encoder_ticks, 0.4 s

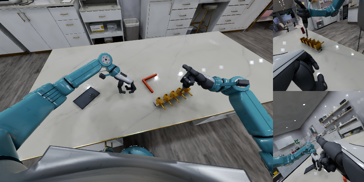R joints 26 44 -14 102 127 -65 2, 427 -154 222, -48 85 -19, 84 51 16, 0, tips 64 96 79, 22 32 65, 5 29 64. L joints 61 29 -56 81 95 -81 -33, 460 93 65, -41 -5 -91, -17 99 2, 8, tips 18 -30 106, 18 -64 108, 6 -43 74. Torso joints 250. Base. Camera 163 7 533, 57 6 -82, 10 -100 0
2340,2551,1885,3208,3496,1306,2073,0,64,96,79,22,32,65,5,29,64,2744,2382,1416,2971,3129,1123,1668,8,18,-30,106,18,-64,108,6,-43,74,250,0,0,2048

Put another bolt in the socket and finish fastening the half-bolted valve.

2335,2534,1876,3174,3486,1292,2037,0,64,96,79,22,36,60,5,35,57,2745,2381,1417,2967,3130,1121,1664,8,18,-31,106,17,-63,108,6,-44,73,250,0,0,2048
